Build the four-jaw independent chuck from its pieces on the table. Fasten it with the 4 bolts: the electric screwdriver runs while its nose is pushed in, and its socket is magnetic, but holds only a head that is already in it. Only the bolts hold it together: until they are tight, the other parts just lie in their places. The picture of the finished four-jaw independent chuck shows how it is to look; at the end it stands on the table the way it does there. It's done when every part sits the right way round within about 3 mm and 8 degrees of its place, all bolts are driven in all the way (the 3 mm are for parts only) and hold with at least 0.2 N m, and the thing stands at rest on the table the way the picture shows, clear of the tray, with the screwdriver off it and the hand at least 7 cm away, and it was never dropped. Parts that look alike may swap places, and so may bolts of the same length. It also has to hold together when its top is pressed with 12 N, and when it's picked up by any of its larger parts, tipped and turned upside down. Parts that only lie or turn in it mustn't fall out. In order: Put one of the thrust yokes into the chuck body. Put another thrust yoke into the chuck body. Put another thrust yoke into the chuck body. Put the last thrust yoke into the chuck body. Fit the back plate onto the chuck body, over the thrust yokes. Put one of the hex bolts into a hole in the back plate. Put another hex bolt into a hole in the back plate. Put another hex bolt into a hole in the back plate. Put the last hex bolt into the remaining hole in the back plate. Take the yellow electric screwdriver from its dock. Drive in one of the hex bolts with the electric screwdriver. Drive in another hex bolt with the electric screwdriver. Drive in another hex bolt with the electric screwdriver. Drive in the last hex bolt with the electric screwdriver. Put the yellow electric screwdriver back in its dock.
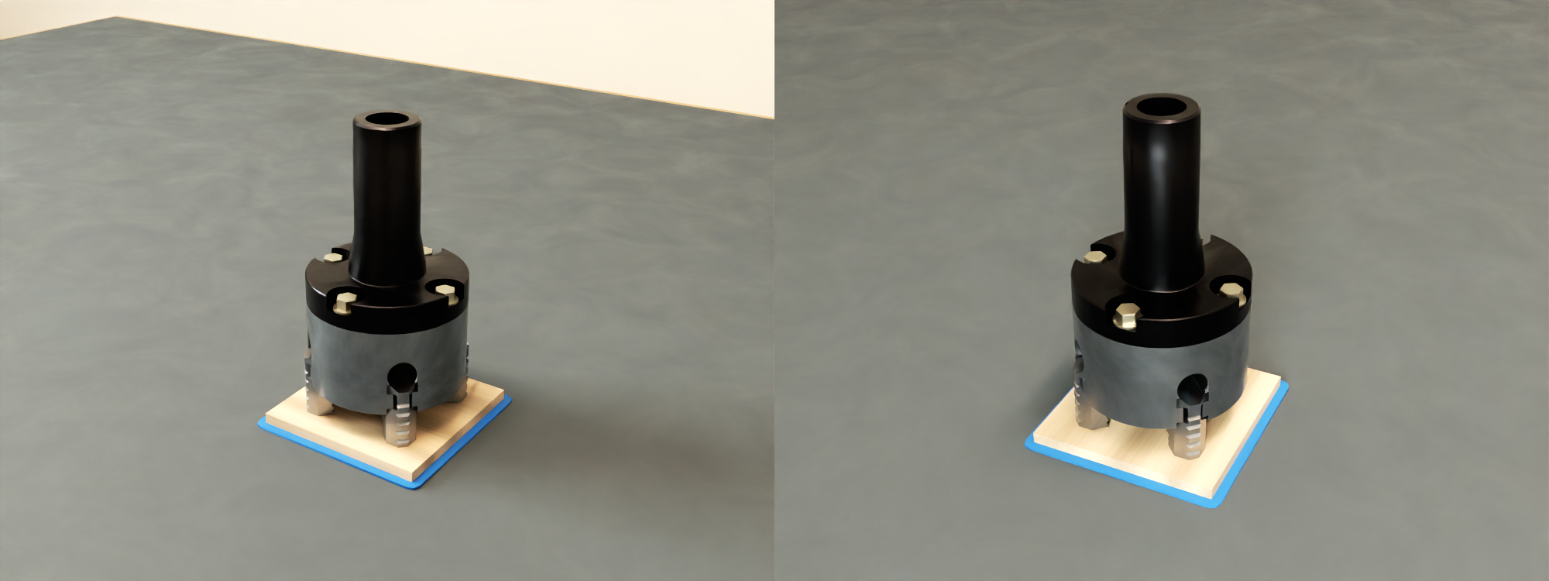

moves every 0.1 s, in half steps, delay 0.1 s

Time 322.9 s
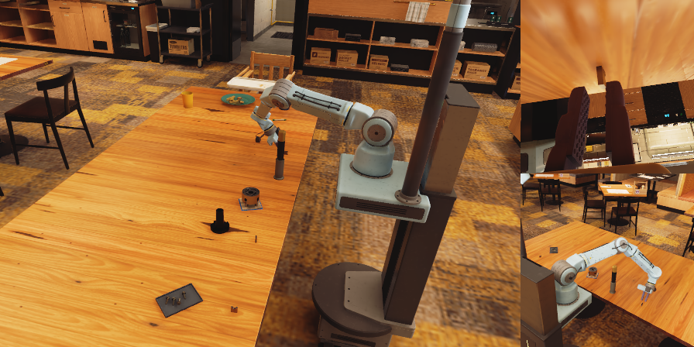C530 R534716692557582491515500599016e526626634

hold
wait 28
R503504497
R506508496
R510516495
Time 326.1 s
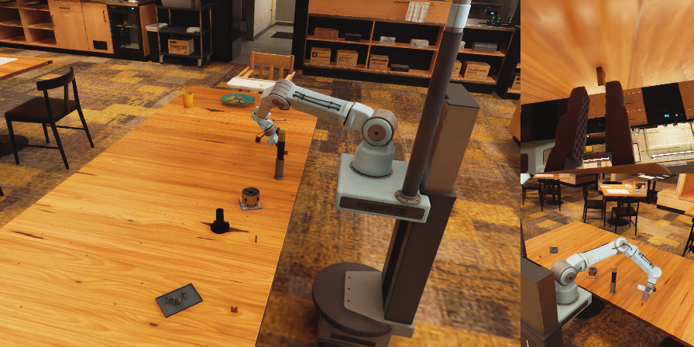C530 R534717691557582491515500599016e526626633

R515520495
R512518496
R508512496
R503506497
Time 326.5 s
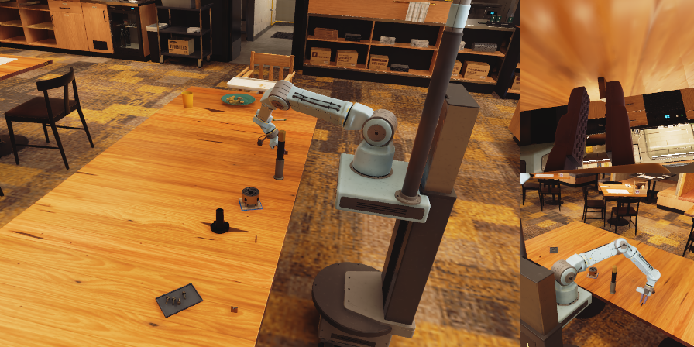C530 R537720690557582491515500599016e526628633

hold
R499500497
R501500498500502500484
R500500500
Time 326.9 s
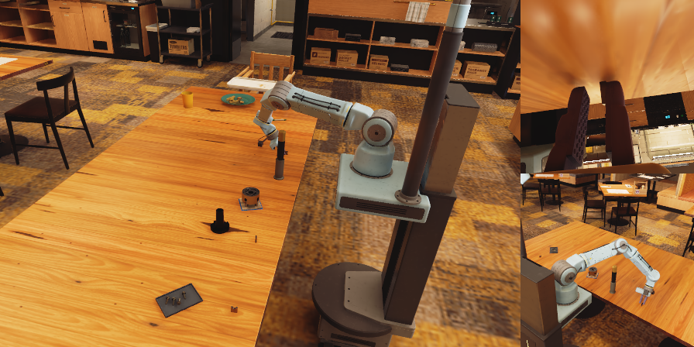C530 R537721690557582491515500599016e526628633

hold
hold
hold
hold
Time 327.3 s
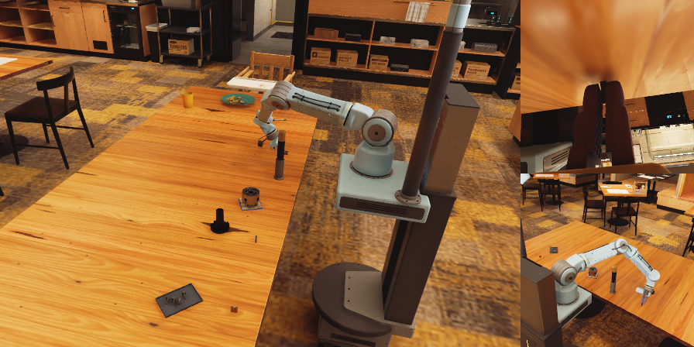C530 R537721690557582490516500599005e526628633

hold
hold
hold
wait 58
R500498500502498501500
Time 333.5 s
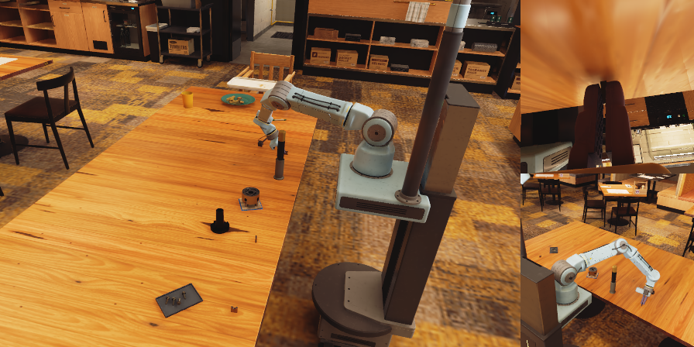C530 R537721690557582491516500599004e526628633

R500492500501496503500
R498480499500494504500
R493468495500490506500
R486458491501484509500
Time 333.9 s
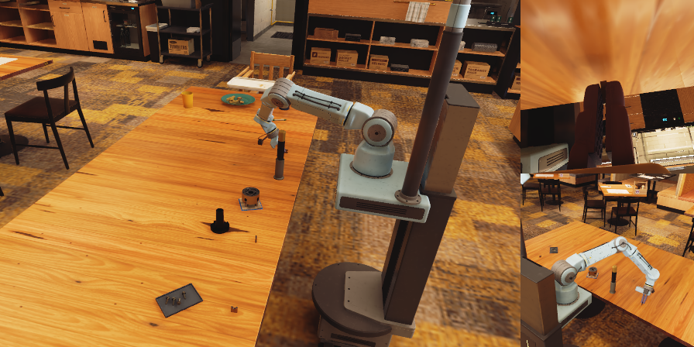C530 R537718690555583493512500599004e525625632

R480452486501478513500
R472454479501472515500
R463460474498470516500
R456464469498470516500
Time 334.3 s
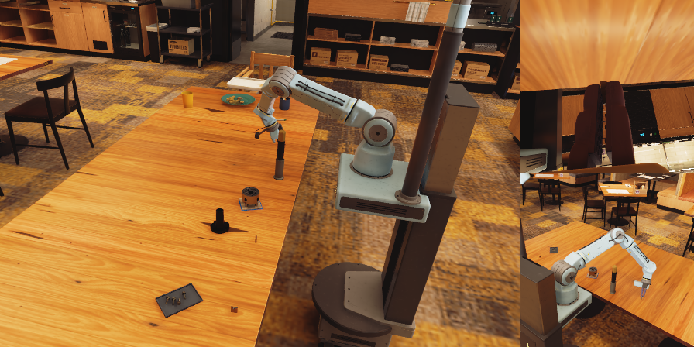C530 R532708686546589503493500600004e525611626

R456464469498468518500
R455462466496468518500
R454460468494468517500
R452462468493468519500
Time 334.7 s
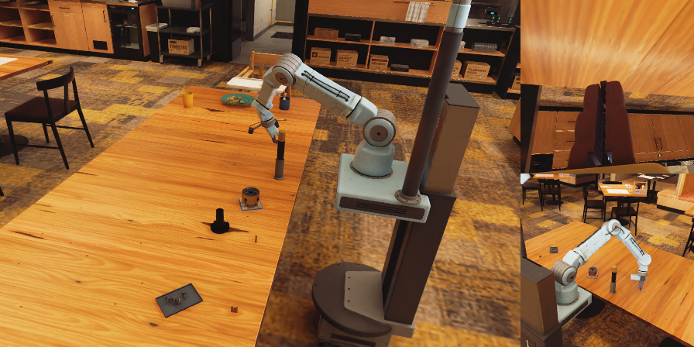C530 R522700679532594510469500595004e527598619

R455464466491468518500e531444497
R459466466492468516500
R463472461490468516500
R469482452488470515500
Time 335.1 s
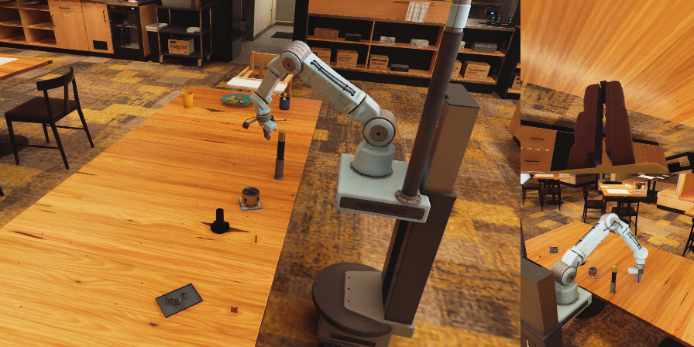C530 R512692671517598511447500585004e534586617

R474488448488468515500
R476494442488468515500
R478498439486468514500
R478500439484468513500
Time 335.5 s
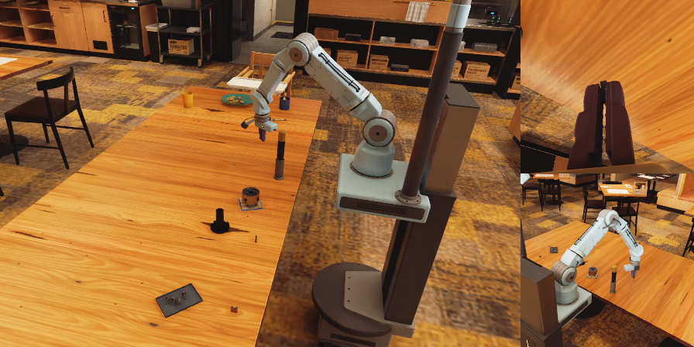C530 R506690659504600504428500569004e539578617

R477500440485468512500
R477500440483468511500
R476498438484468509500
R476498438484468509500
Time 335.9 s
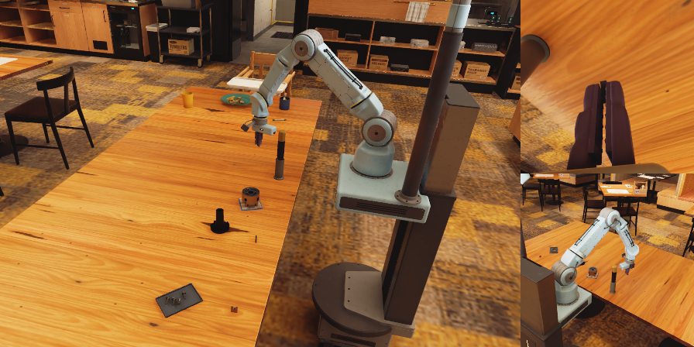C530 R501690645496600492413500549004e544574620

R476500438482468508500
R479500441481468506500
R480498444481468506500
R479498441481468506500e501514522
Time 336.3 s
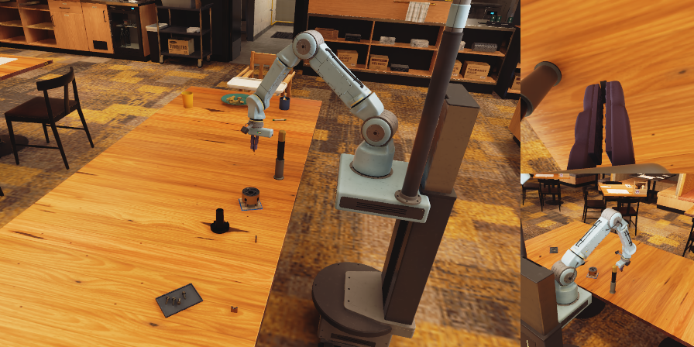C530 R496690631494597477403500526004e545575623

R478500443482470504500
R476500442482468502500
R475500440481468499500
R478500439481468499500
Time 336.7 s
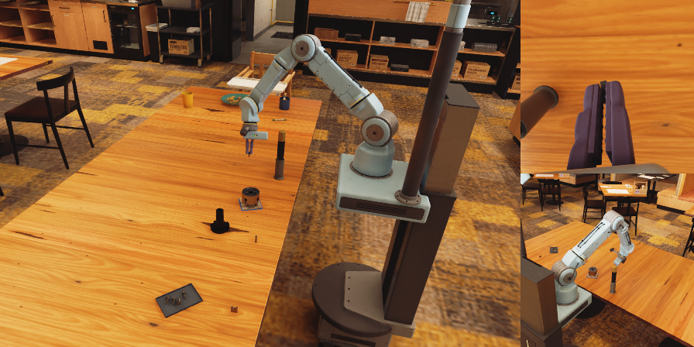C530 R492689618499593463400500502004e544578626

R478498439481468499500
R480498439480468497500
R484502441482468496500
R489504436482468496500
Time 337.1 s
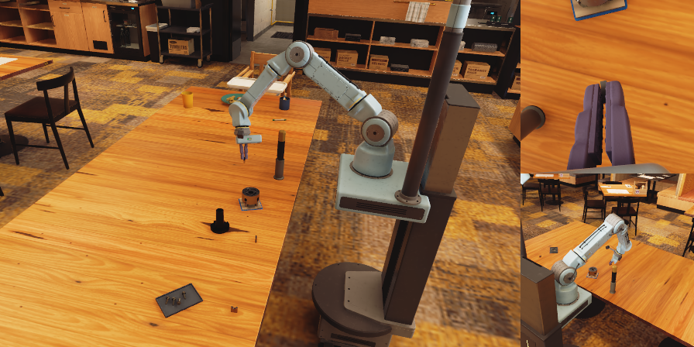C530 R487689605512587451403500478004e538585626

R498504437481468495500
R505506440481468493500
R509508441484468492500e474538490
R511508440484468490500
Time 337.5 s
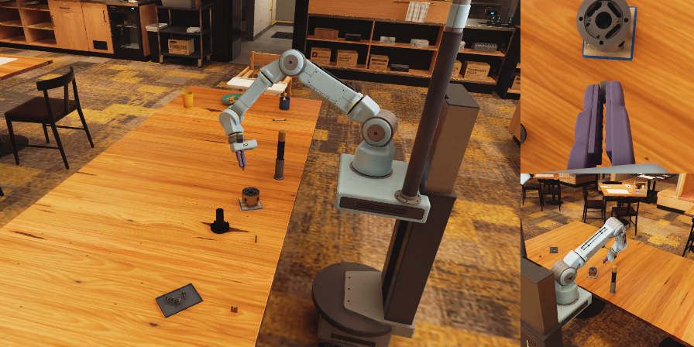C530 R487690591529578445411500454004e532593624

R513510441484468490500
R513512441484470490500
R514514444485470488500
R515518448488470487500
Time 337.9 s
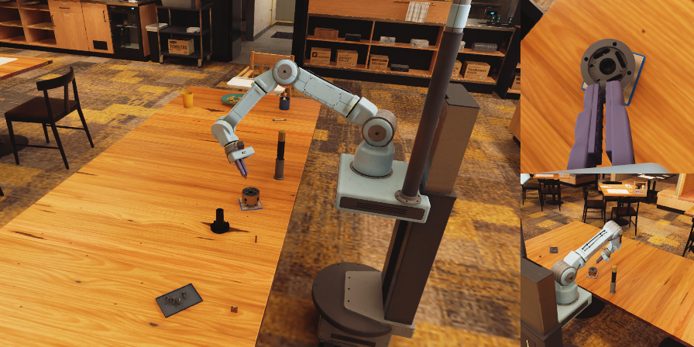C530 R490692578548569445425500434004e526601619

R511524457490472488500
R509528469491476490500
R509532482492482493500
R507528492496488494500
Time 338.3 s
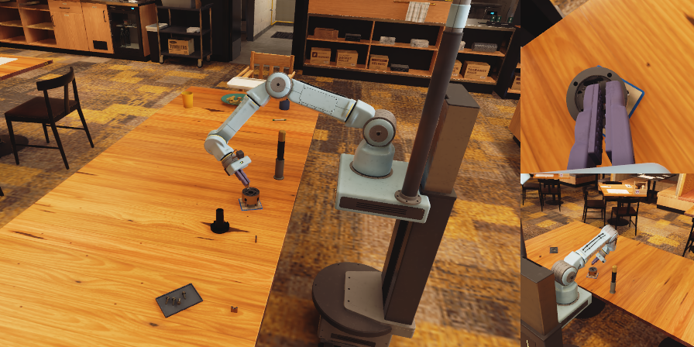C530 R493698570564560452439500420004e520612612

R503518497497492497500
R501510498499494497500
hold
hold
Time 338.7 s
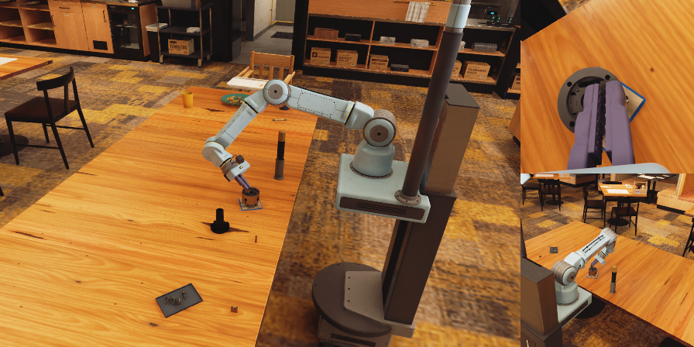C530 R493702569568557454444500417004e518618610

hold
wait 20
R500504500
R499508502
R499510502
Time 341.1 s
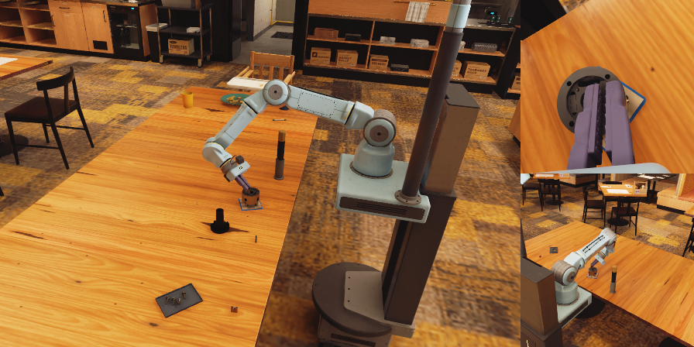C530 R493702569568557454444500417004e518619610

R501510503
R502508501
hold
R500504500
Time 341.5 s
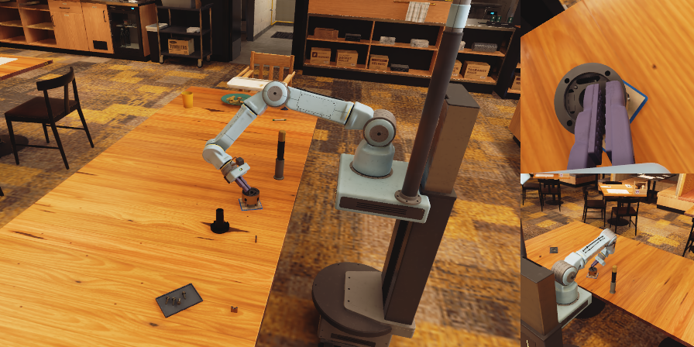C530 R493704570568557454444500417004e517620610

hold
R500504500
R500504500
R500506500
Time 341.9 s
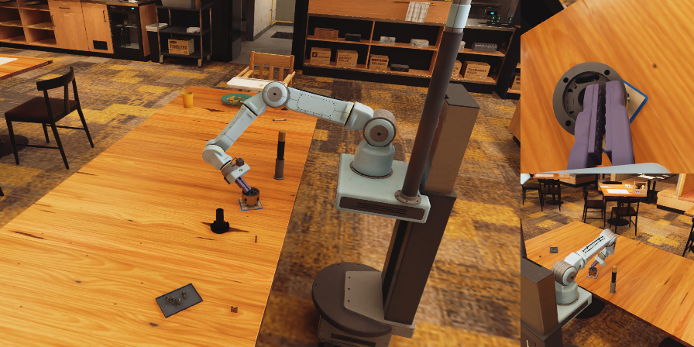C530 R494705570568557454444500417004e517621610

R500504500
R500504500
R500504500
hold
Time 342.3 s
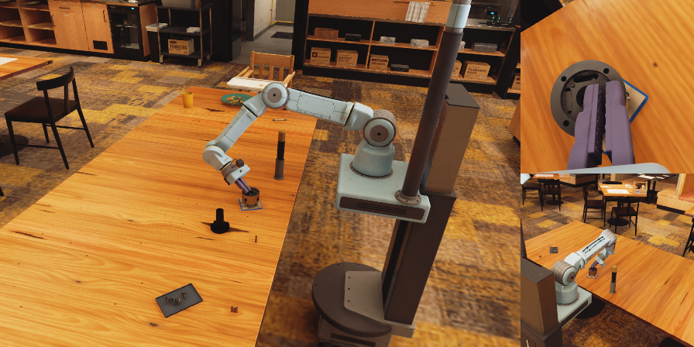C530 R494706570568557454444500417004e517622610

hold
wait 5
R500500500500500500514
R500500500500500500510
hold
